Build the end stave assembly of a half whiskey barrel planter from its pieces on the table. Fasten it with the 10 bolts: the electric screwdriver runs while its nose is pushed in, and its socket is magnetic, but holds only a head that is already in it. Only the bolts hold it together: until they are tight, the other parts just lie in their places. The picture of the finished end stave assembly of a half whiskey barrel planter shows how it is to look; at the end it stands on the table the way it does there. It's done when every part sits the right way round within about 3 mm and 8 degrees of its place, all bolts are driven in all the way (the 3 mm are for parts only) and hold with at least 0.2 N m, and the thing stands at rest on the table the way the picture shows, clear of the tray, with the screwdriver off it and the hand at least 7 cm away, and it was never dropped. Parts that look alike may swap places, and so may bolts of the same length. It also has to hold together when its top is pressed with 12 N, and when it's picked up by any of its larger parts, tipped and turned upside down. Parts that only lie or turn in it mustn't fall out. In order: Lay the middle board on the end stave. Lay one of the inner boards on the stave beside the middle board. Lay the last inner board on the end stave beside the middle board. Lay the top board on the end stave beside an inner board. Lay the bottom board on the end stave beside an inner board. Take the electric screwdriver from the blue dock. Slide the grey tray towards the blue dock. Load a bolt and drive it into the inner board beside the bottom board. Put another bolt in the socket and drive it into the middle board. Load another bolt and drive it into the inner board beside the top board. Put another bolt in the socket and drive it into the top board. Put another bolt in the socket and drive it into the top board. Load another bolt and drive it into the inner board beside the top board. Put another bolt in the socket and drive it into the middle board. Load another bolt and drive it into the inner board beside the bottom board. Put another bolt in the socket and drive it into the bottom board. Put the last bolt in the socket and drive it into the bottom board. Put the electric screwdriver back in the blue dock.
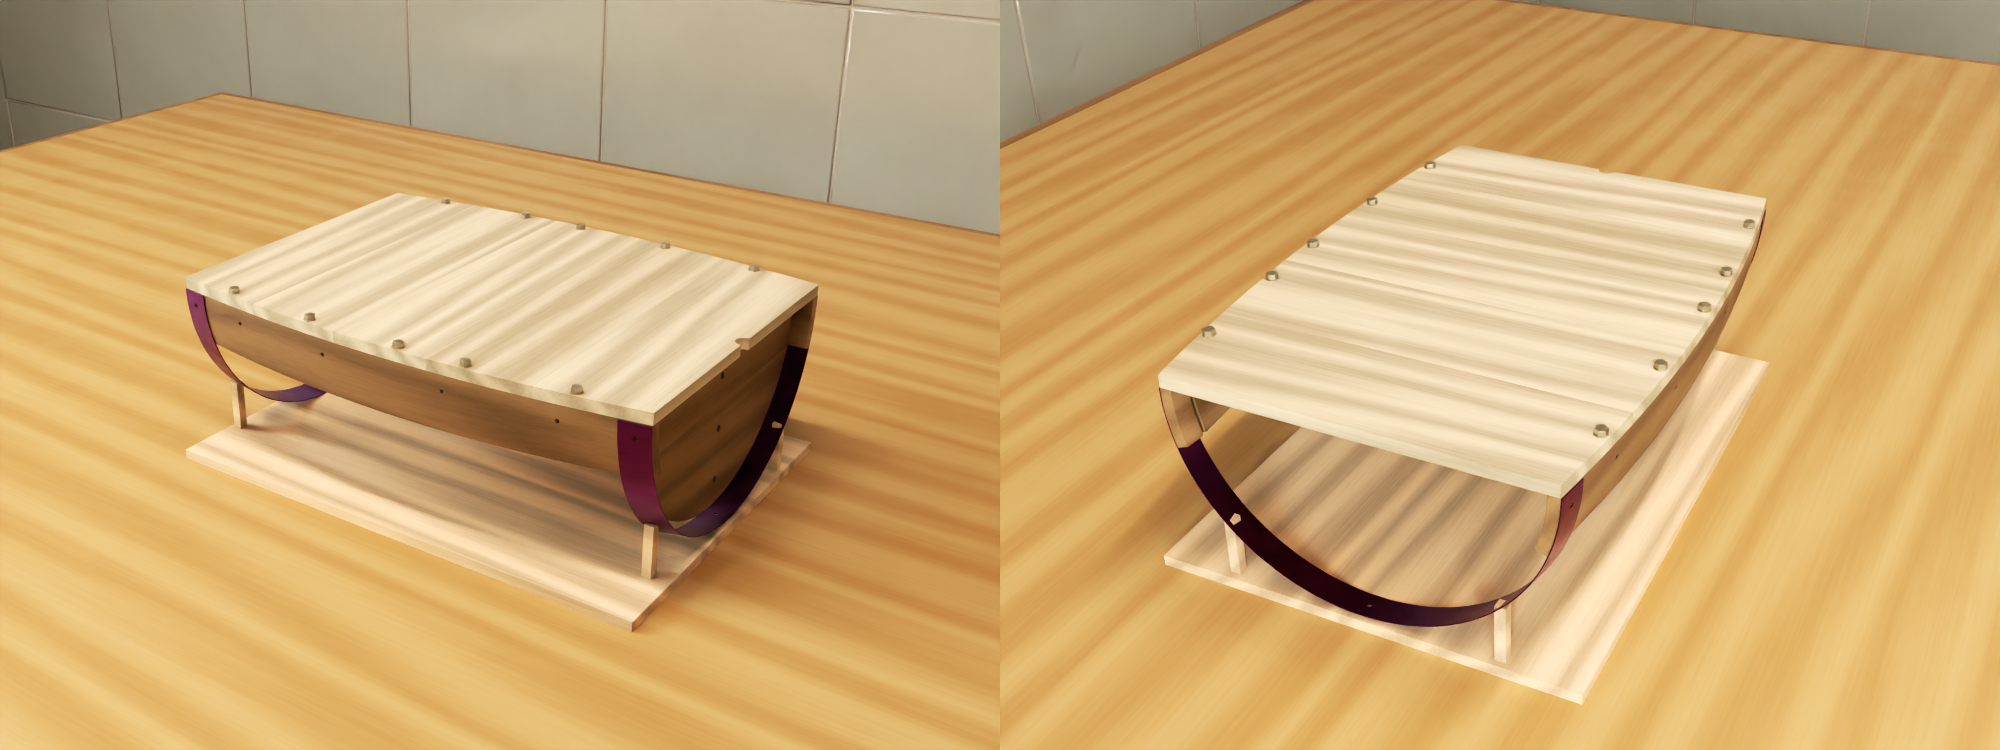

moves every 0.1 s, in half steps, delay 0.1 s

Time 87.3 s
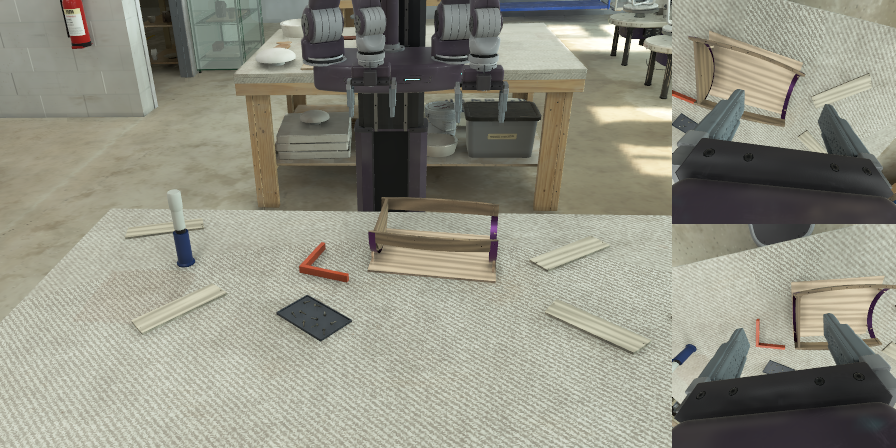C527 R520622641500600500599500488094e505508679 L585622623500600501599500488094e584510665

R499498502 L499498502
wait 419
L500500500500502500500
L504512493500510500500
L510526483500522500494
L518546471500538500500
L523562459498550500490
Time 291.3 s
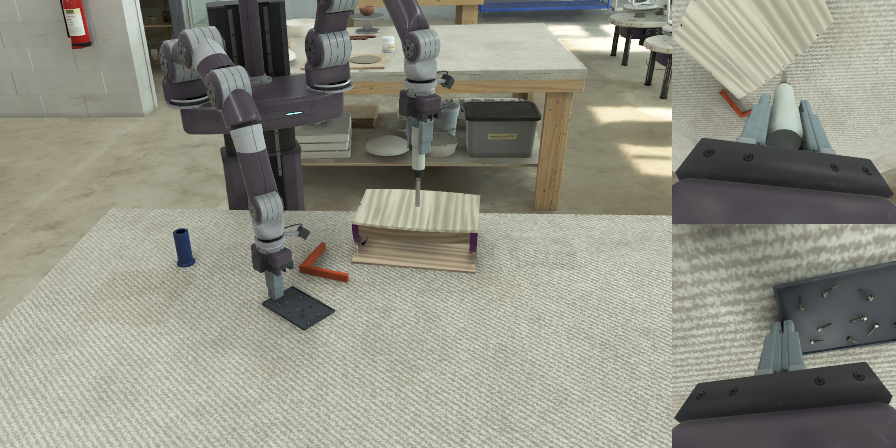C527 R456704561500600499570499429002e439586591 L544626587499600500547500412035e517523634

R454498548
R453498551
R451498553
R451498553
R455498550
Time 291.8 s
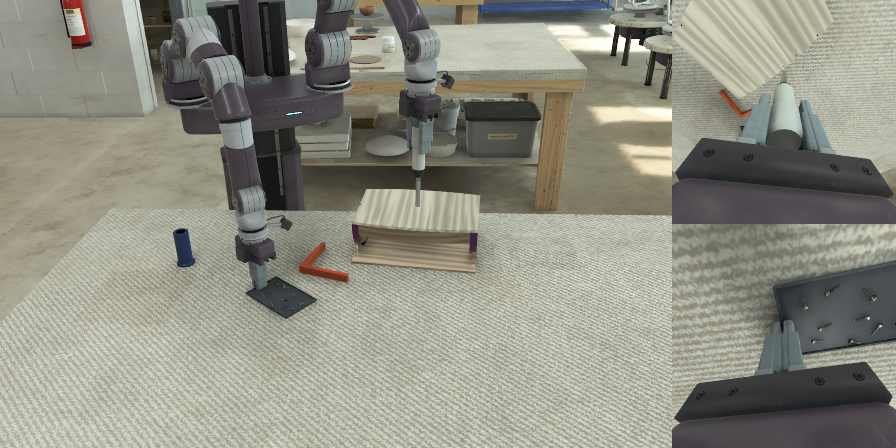C527 R445704573501600499570499428003e435580592 L544626587499600500547500412035e517524634

R458498547
R459498545
R462498540
R465498535e492496492
R469498534 Le501502498
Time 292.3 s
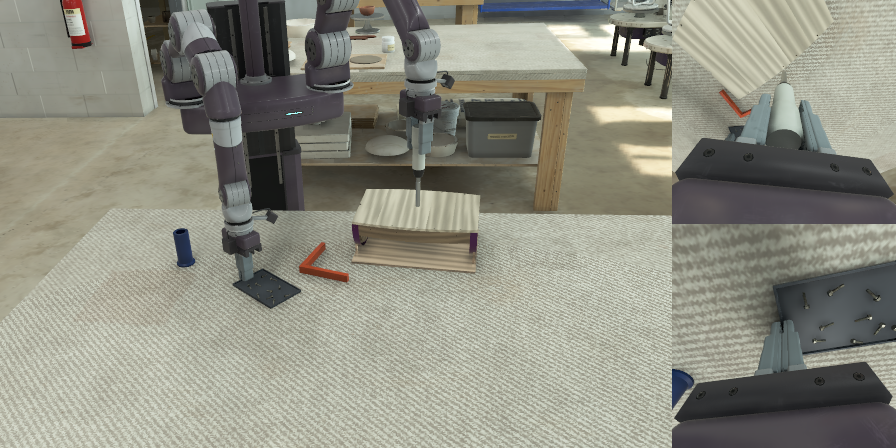C527 R436704583501600499570499428003e431577593 L544626587499600500547500412035e517524634

R476498527
R480498521
R485498516
R489498513
hold
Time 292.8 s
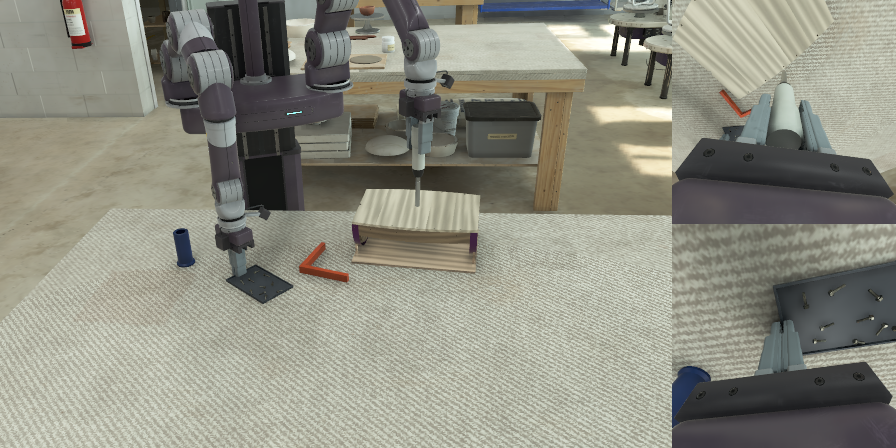C527 R432704588500600499570499428003e429577592 L544626587499600500547500412035e517524634

R496498507
R499498502
hold
R500498500
hold
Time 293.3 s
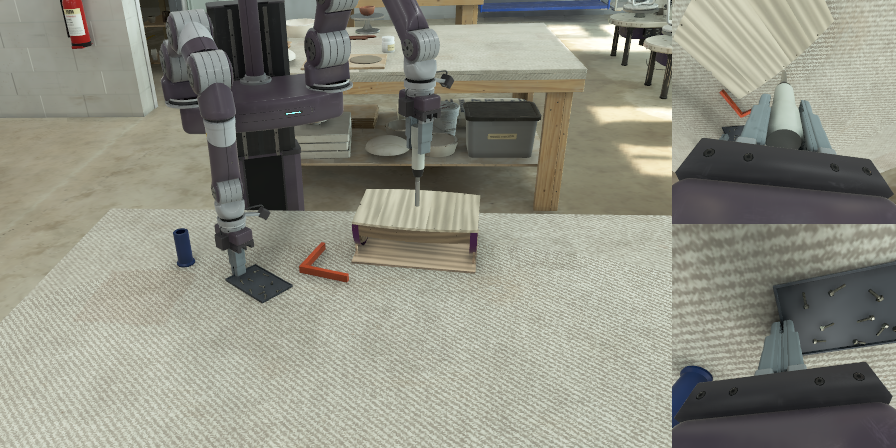C527 R431704588500600500570500428003e429577592 L543626587499600500547500412035e517524634

hold
hold
hold
hold
hold
hold
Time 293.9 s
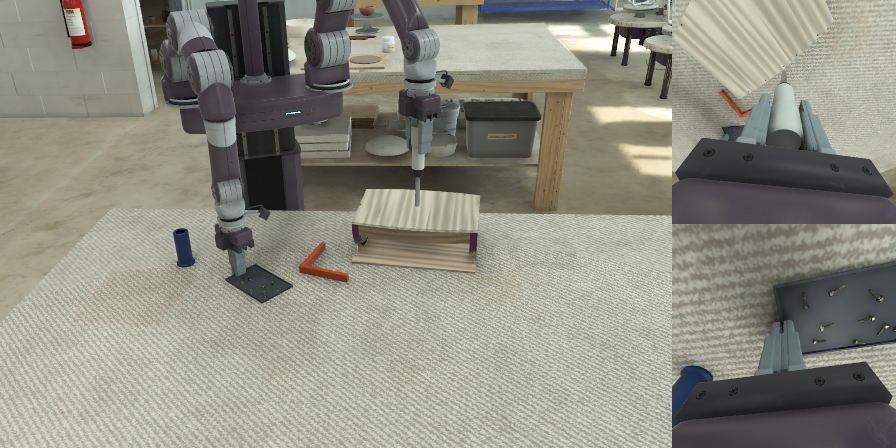C527 R431704588500600500570500428003e429577592 L543626587499600500547500412035e517524634

hold
hold
hold
hold
hold
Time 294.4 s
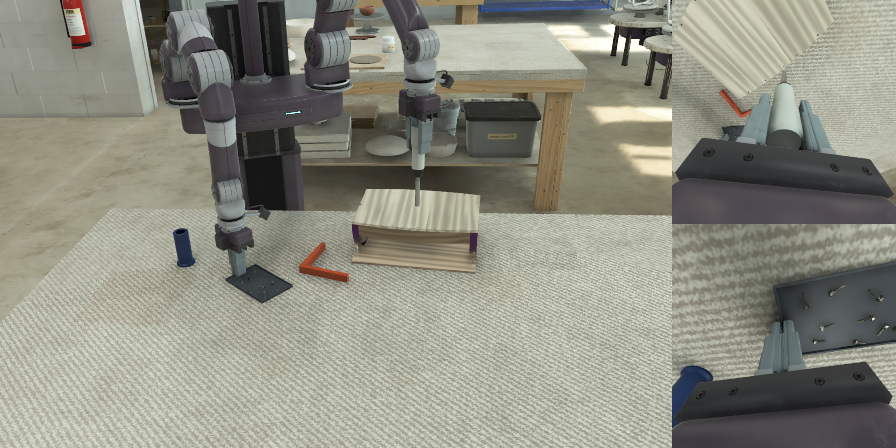C527 R431704588500600500570500428003e430577592 L543626587499600500547500412035e517524634

hold
hold
hold
hold
hold
hold
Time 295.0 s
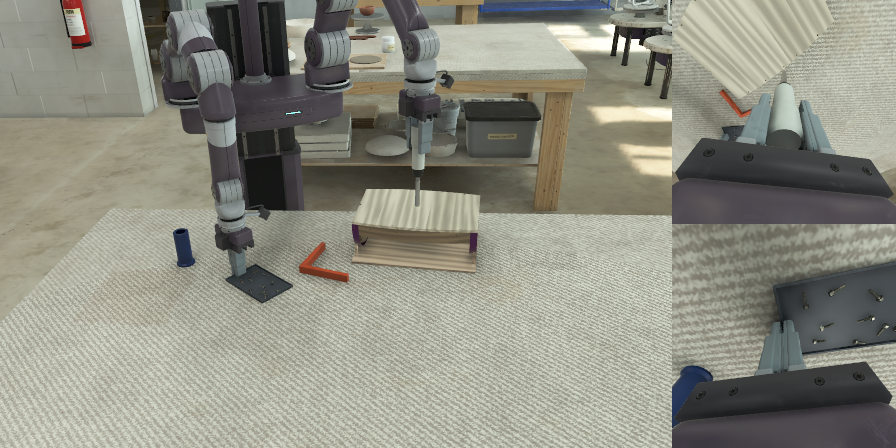C527 R431704588500600500570500428003e429577592 L543626587499600500547500412035e517524634

hold
hold
hold
hold
hold
hold
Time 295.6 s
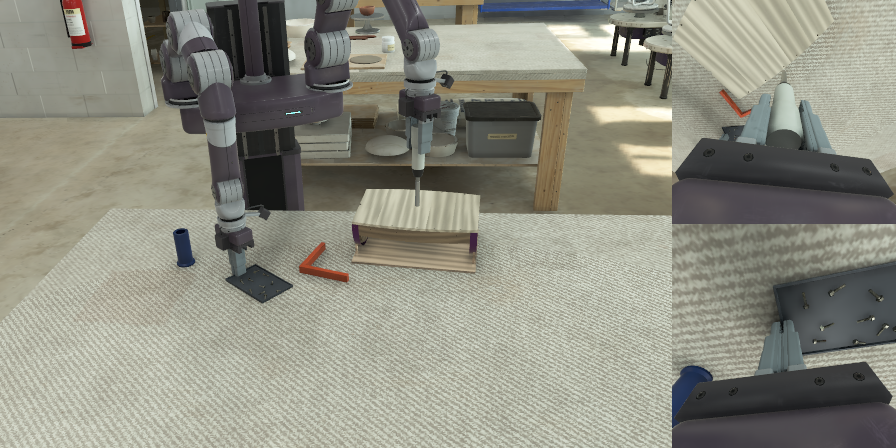C527 R431704588500600500570500428003e429577592 L543626587499600500547500412035e517524634

hold
hold
hold
hold
hold
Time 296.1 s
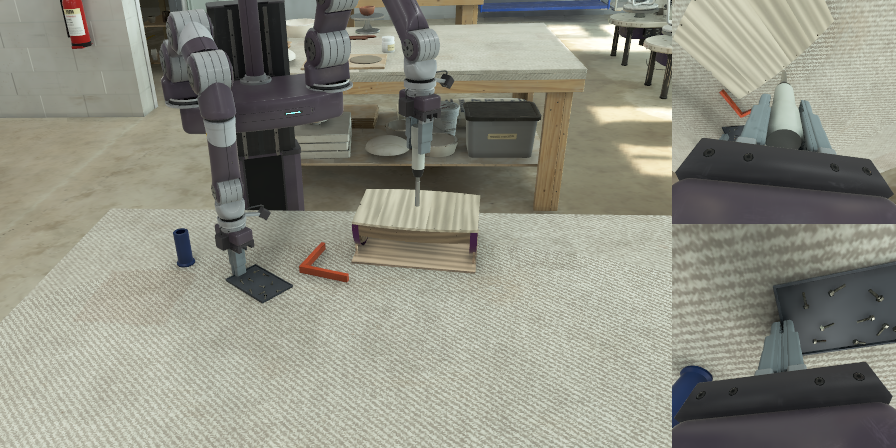C527 R431704588500600500570500428003e429577592 L543626587499600500547500412035e517524634

R498498500500500500514
R498498500500500500507
hold
R499498502
R499494502498498500504 L494496501
R500482502498498499500e503484495 L484496502
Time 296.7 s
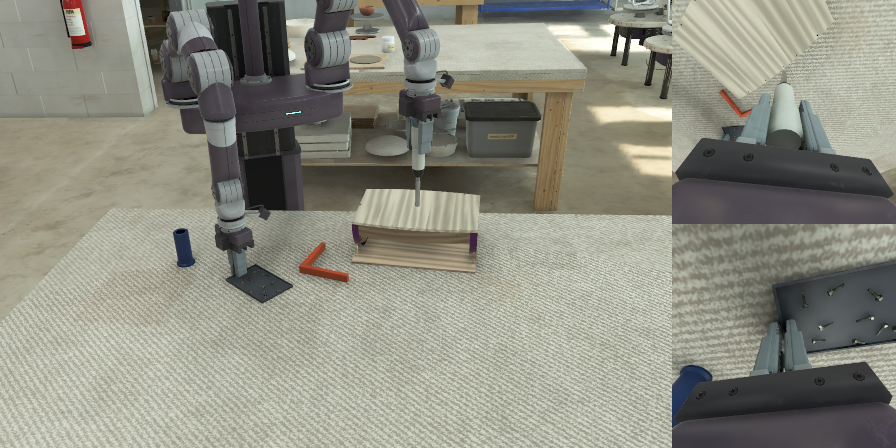C527 R431704588500600500570500428009e429577592 L544626587499600500547500412035e517524634

R505466497493492496500 L469494499e485496499
R514452488480476493500 L448492496
R526442481464462488500 L431492496
R540440472453450485500 L422490494
R554446466449438484500 L418492493
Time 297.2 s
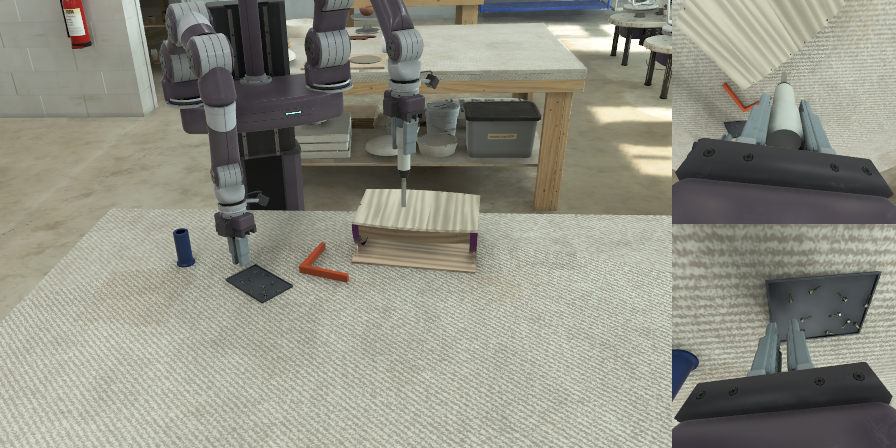C527 R435693585507599485580486442013e431567595 L533625586500600500547500412035e511522635

R561452464452428481500 L420492491
R568456465456422478500 L420492491
R569460469457418474500 L420492491
R570464473454416472495 L420494493
R570464475449420469500 L420494493
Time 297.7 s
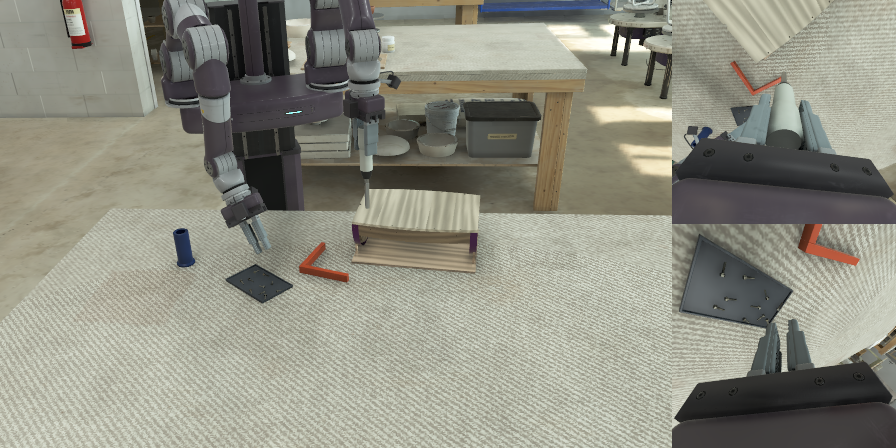C527 R452681576545580461589458517013e426565596 L511624583500600500547500412035e501520635

R567464478444424466500 L422494492
R563466479440426463500 L420492493
R557468482438430464500 L422492494
R550470486436436466500 L426494493
R541474490439444470500 L439496494
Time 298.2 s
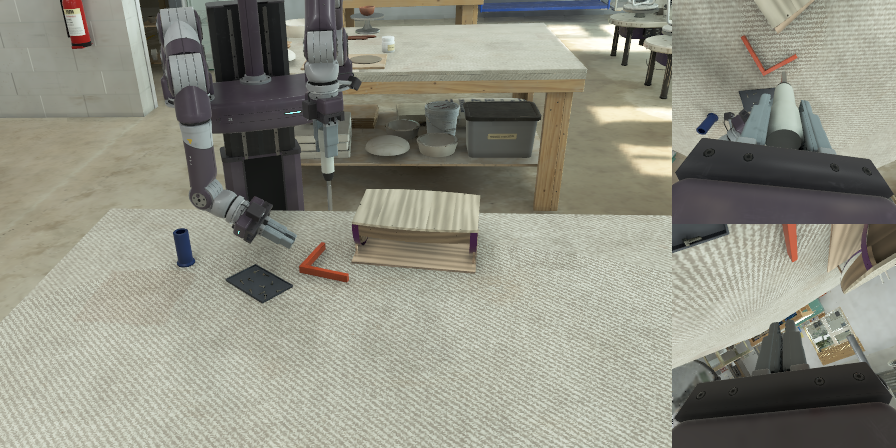C527 R471672569588541478537469588007e417579590 L489623581500600500547500412035e491520634

R528482495456462478500 L460494495
R516490500474478488500 L479494499
R507494502488490495500 L492496502
hold
hold
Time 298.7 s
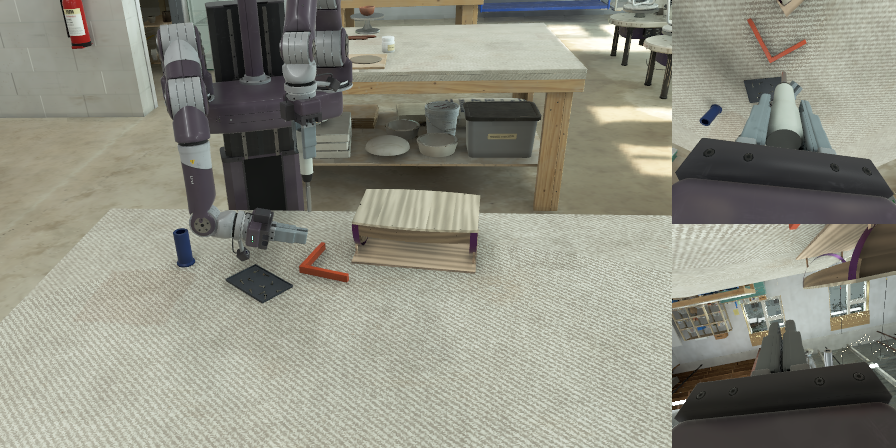C527 R478668567598521497503500600007e416590587 L479622580500600500547500412035e486520633

hold
hold
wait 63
R491502504504508507500
R475510508511518520500
R451522512519530537500
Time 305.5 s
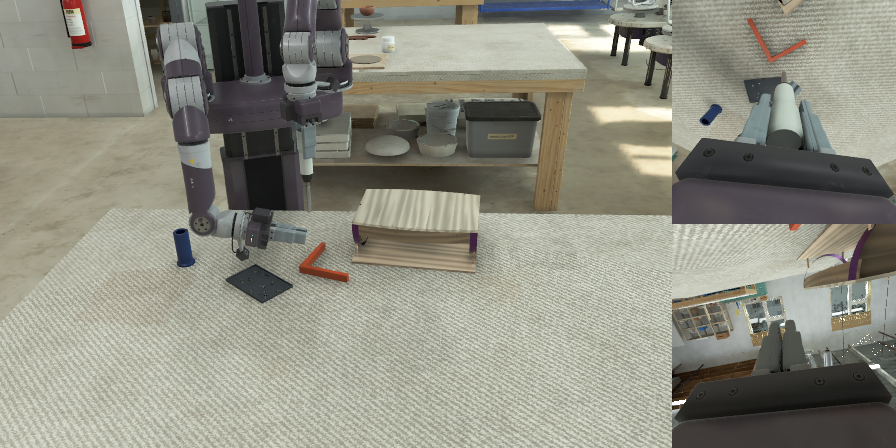C527 R477668567597523495506498600007e416588588 L479622579500600500547500412035e486520633

R424534518526542555500
R409548524525544570500
R406558527524538574500
R416564527523528569500 L500496502
R431568521519520561500
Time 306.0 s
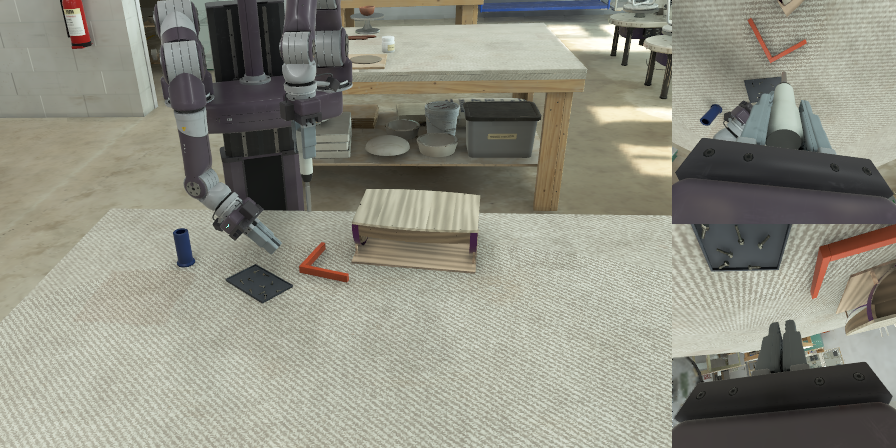C527 R456679572566570474544492590007e416570593 L479622580500600500547500412035e486520633

R454564513513514546500
R473554509510508531500
R487538505504504517500
R494520501
R499508502
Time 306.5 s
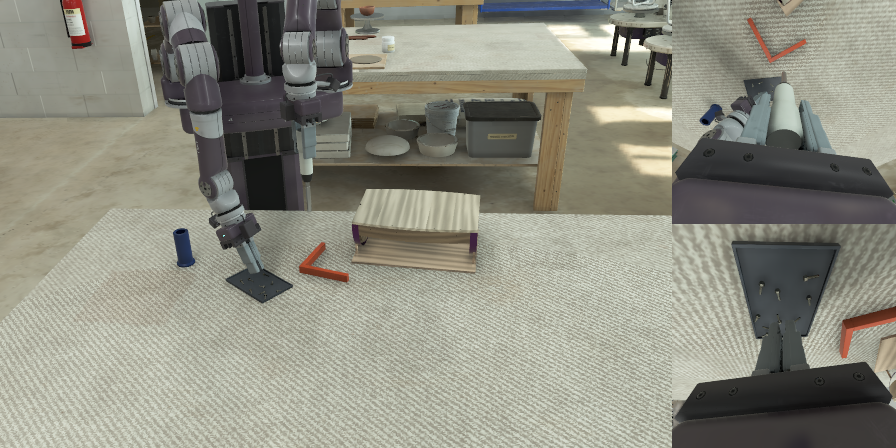C527 R445695575534592478555499583007e423573594 L479622579500600500547500412035e486520633

hold
hold
R500498500
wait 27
R499500502
R495504505500502500500
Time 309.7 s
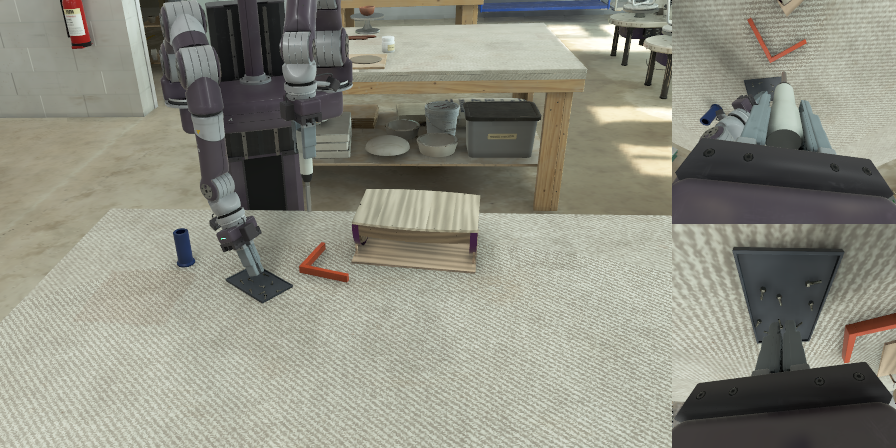C527 R445697575533592478555500583007e423575594 L479622580500600500547500412035e486520633

R492510508500504500500
R490518511500504500500
R490520511
R493518506
R497514503
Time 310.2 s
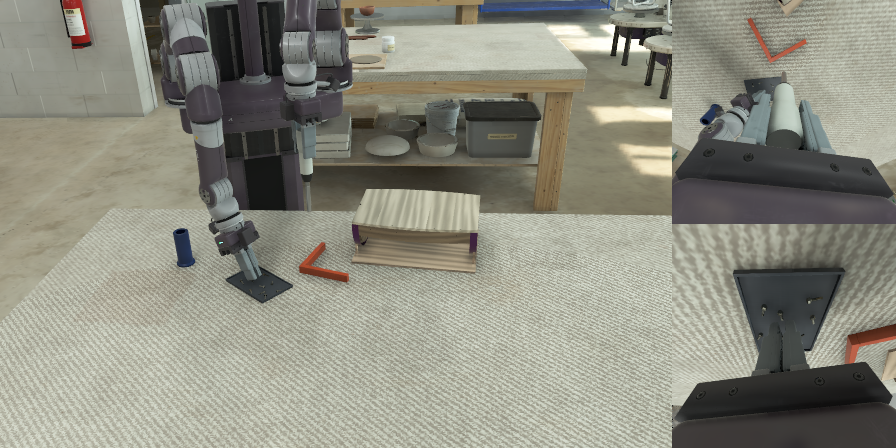C527 R443701576532592477557500582007e422578594 L479622580500600500547500412035e486520633

R499508502
R500504502
R500502502
hold
hold
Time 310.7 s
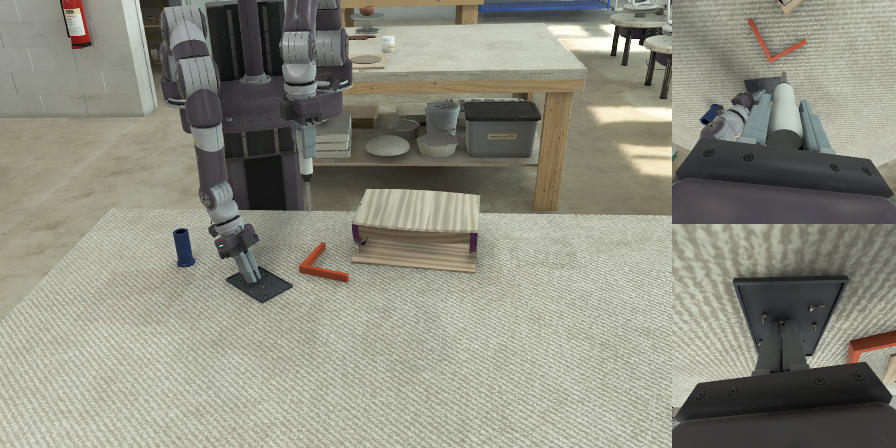C527 R442703577532592477557500582007e422581594 L479622580500600500547500412035e486520633

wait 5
R500498502
R502494501
hold
hold
R500498502
R500500500
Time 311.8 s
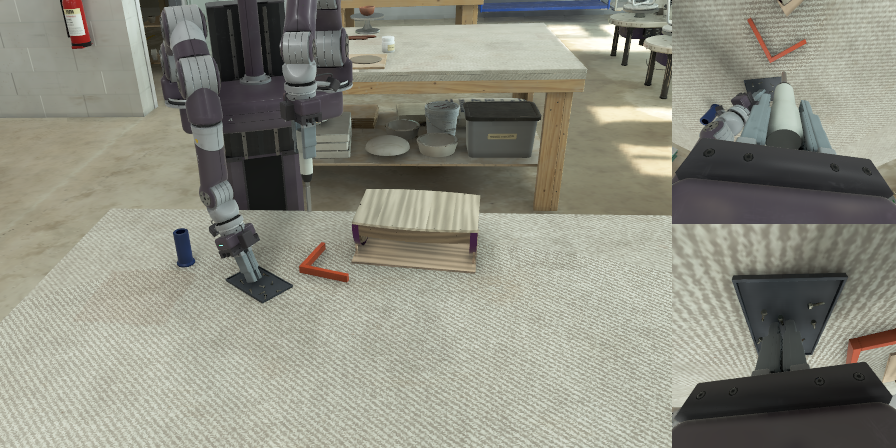C527 R443702576532592477557500582007e422580594 L479622580500600500547500412035e486520633

hold
hold
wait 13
R500500502500502500497
hold
R500498502
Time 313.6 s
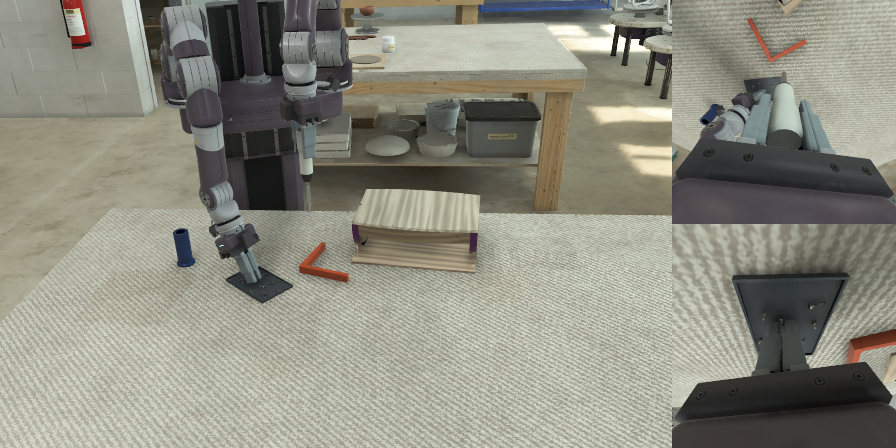C527 R443703576532592477558500582007e422580594 L479622580500600500547500412035e486520633

R500498502500500500507
hold
R500498502500500500497
hold
hold
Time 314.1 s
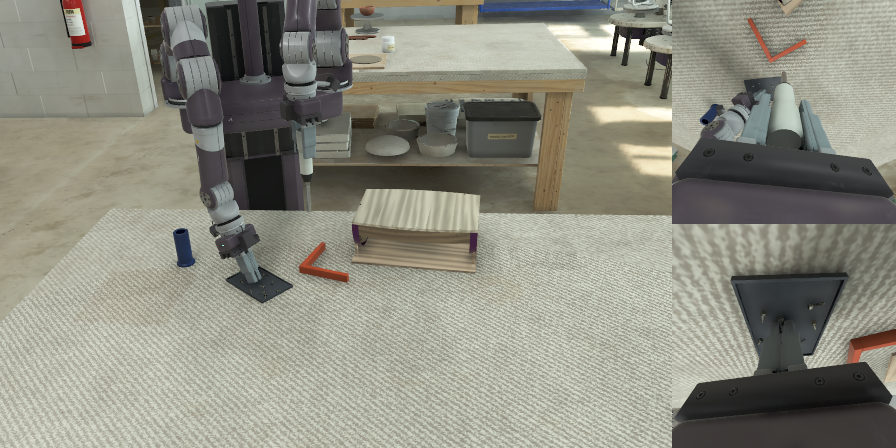C527 R443703576532592477558500581002e422580594 L479622580500600500547500412035e486520633

hold
R499498502
R499496502500500500507
R500488502500502498500
R500476502503508495500
R503462505511530485500
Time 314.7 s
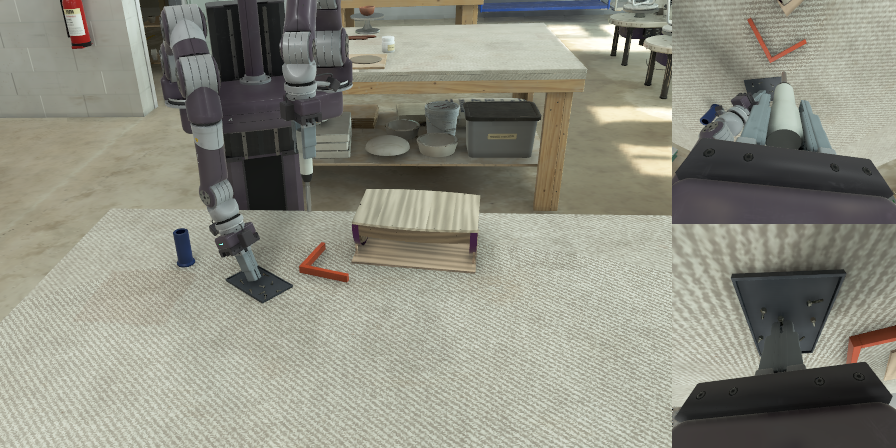C527 R443701576533592477559499580002e422579594 L479622580500600500547500412035e486520633

R510450508521552474500
R518448514531566466500
R523452519538574460500
R528460524543576457500
R532468529547572456500
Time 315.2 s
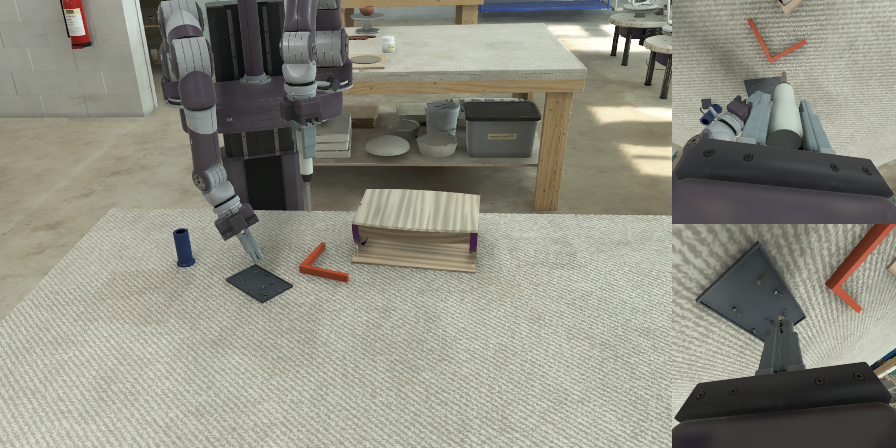C527 R447688579545586478587462532002e421570592 L479622580500600500547500412035e486520633

R535474535553570456500
R536478539560568459500
R539482540564564460500
R541484543569560461500
R544486547571556462500
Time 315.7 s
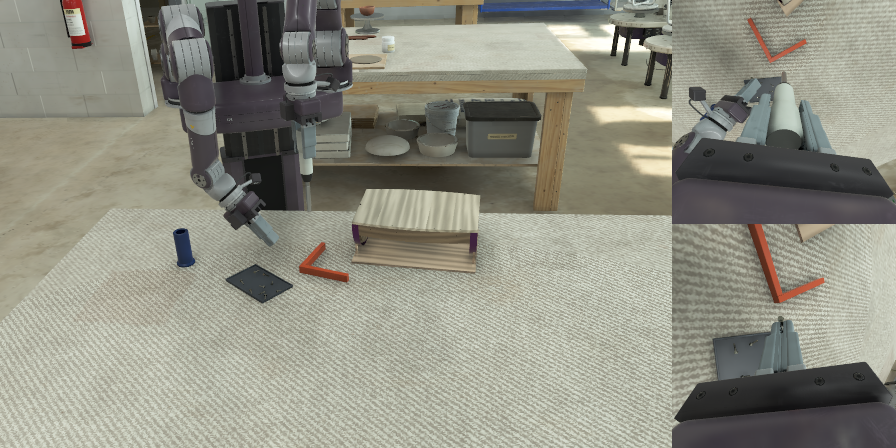C527 R457682589565575487560439449002e421570589 L479622580500600500547500412035e486520633

R545486551575552463500
R548484552578548467500
R550482552581542470500
R539486540565530478500
R525490527544518485500
